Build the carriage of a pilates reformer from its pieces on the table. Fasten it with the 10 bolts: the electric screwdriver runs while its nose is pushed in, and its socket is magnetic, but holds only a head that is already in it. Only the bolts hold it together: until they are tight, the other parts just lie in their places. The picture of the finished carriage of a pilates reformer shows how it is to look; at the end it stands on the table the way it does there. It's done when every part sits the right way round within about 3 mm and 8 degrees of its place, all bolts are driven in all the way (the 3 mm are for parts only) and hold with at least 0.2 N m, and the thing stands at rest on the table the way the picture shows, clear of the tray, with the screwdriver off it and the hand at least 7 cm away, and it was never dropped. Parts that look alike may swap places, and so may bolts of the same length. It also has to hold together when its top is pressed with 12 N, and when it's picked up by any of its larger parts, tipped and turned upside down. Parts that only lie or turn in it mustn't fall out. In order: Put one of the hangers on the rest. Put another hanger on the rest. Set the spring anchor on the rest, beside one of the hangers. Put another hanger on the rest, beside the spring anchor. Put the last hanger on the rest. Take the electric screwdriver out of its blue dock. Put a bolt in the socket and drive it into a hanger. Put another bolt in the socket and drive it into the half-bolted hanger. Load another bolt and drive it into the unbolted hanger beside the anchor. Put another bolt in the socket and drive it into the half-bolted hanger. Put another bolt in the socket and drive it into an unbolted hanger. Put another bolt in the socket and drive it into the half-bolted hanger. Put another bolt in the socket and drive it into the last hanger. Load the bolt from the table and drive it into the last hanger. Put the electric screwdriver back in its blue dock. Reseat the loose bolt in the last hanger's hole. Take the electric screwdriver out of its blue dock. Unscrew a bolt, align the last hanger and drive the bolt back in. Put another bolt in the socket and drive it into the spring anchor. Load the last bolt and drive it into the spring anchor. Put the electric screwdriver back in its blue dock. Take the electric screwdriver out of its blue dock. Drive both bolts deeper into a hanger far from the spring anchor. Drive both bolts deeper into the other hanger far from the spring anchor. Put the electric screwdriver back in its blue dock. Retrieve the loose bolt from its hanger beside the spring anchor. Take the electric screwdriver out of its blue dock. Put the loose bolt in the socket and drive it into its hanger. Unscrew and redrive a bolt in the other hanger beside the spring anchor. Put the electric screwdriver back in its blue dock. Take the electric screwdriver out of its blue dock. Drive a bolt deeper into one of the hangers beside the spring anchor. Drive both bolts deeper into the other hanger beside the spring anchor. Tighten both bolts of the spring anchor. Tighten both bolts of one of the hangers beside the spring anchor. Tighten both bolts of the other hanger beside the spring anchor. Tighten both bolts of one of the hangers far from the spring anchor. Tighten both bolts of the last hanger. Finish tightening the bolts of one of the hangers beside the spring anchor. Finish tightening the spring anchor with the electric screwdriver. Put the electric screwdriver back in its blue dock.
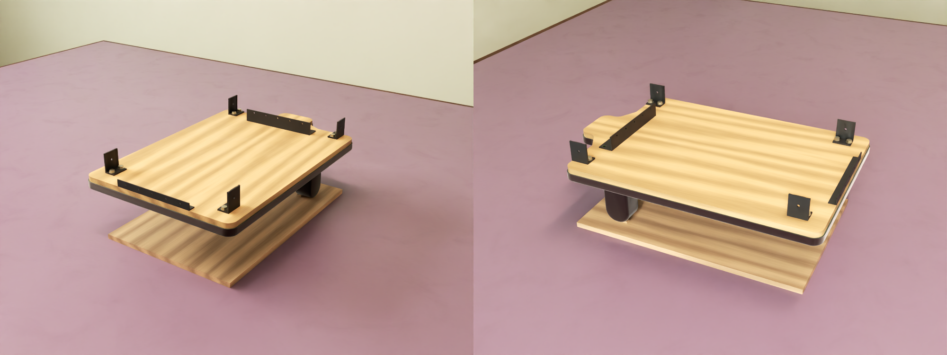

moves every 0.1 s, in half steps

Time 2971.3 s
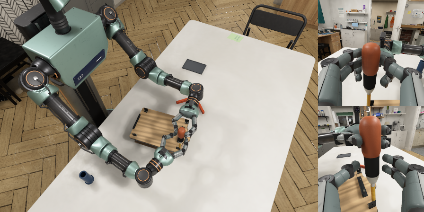C556 R514721354566501575575500434041t500471645i512528646m488528646e410713355 L516709355464500407407499536027t500522644i512478646m488478645e471710456

R498500501t500504500i500496500m500496500 L498498501
Rt500503500i500496500m500496500 Lt500469485
Rt500503501i500496501m500496501
Rt500503501i500496501m500496501
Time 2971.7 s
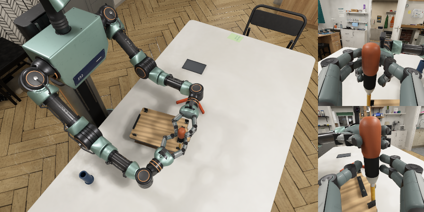C556 R514721353566501575575500434032t500475645i512524647m488524647e410712355 L516709355464500407407499536027t500522644i512478646m488478645e471710456

Rt500504500i500495500m500495500 Li500528488
Rt500505500i500494500m500494500
Rt500505500i500499499m500499499
Rt500502500
